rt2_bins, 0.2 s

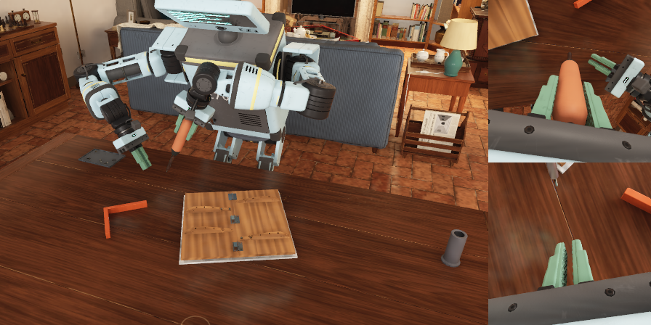R 446 -180 74, 10 54 -84, 99 -15 2, 9. L 474 -9 239, -8 -44 -89, 2 -90 44, 32. Base. Camera 1484 552 784, -82 -29 -50, -34 94 1

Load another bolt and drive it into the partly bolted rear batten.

0 121 93 126 109 128 137 233 127 152 131 144 125 128 254 128 128 128
